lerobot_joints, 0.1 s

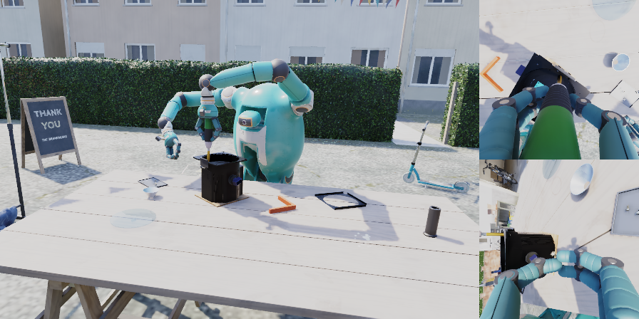R joints 47 81 -60 105 131 -35 97, 448 -225 150, 27 74 -62, 5 -66 -75, 0, tips 0 -5 128, 12 5 129, -12 5 129. L joints 120 37 -104 79 -58 77 -10, 491 45 296, 0 3 -100, 39 -92 -2, 26, tips 0 21 144, 12 -23 146, -12 -22 146. Torso joints 489. Base. Camera 1515 1065 587, -75 -61 -26, -64 77 3
{"right_j1.pos": 47.0, "right_j2.pos": 81.3, "right_j3.pos": -59.7, "right_j4.pos": 105.5, "right_j5.pos": 130.6, "right_j6.pos": -34.9, "right_j7.pos": 97.1, "right_grip.pos": 0, "right_thumb_x.pos": 0.0, "right_thumb_y.pos": -4.9, "right_thumb_z.pos": 127.9, "right_index_x.pos": 11.5, "right_index_y.pos": 5.1, "right_index_z.pos": 129.2, "right_middle_x.pos": -11.5, "right_middle_y.pos": 5.5, "right_middle_z.pos": 129.4, "left_j1.pos": 120.4, "left_j2.pos": 37.3, "left_j3.pos": -103.8, "left_j4.pos": 79.2, "left_j5.pos": -58.4, "left_j6.pos": 76.7, "left_j7.pos": -9.9, "left_grip.pos": 21, "left_thumb_x.pos": 0.0, "left_thumb_y.pos": 20.8, "left_thumb_z.pos": 144.0, "left_index_x.pos": 11.5, "left_index_y.pos": -23.1, "left_index_z.pos": 145.7, "left_middle_x.pos": -11.5, "left_middle_y.pos": -21.7, "left_middle_z.pos": 145.7, "t1.pos": 489.0, "forward.pos": 0.0, "left.pos": 0.0, "turn_left.pos": 0.0}

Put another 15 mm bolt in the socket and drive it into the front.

{"right_j1.pos": 31.8, "right_j2.pos": 78.9, "right_j3.pos": -44.9, "right_j4.pos": 110.8, "right_j5.pos": 141.5, "right_j6.pos": -31.2, "right_j7.pos": 76.4, "right_grip.pos": 0, "right_thumb_x.pos": 0.0, "right_thumb_y.pos": -3.0, "right_thumb_z.pos": 126.9, "right_index_x.pos": 11.5, "right_index_y.pos": 4.5, "right_index_z.pos": 128.9, "right_middle_x.pos": -11.5, "right_middle_y.pos": 4.6, "right_middle_z.pos": 129.2, "left_j1.pos": 120.3, "left_j2.pos": 37.2, "left_j3.pos": -103.9, "left_j4.pos": 79.2, "left_j5.pos": -58.5, "left_j6.pos": 76.6, "left_j7.pos": -9.9, "left_grip.pos": 9, "left_thumb_x.pos": 0.0, "left_thumb_y.pos": 1.4, "left_thumb_z.pos": 136.0, "left_index_x.pos": 11.5, "left_index_y.pos": -5.4, "left_index_z.pos": 139.9, "left_middle_x.pos": -11.5, "left_middle_y.pos": -6.7, "left_middle_z.pos": 140.6, "t1.pos": 488.9, "forward.pos": -0.1, "left.pos": 0.1, "turn_left.pos": 0.0}
